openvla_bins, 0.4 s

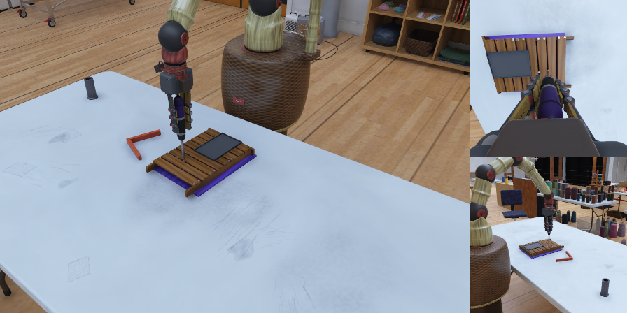R -173 -102 1269, -1 83 56, -65 42 -63, 29. Base. Camera 828, 0 -82 -58

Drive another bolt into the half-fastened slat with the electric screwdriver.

129 129 129 128 128 128 0 128 128 128
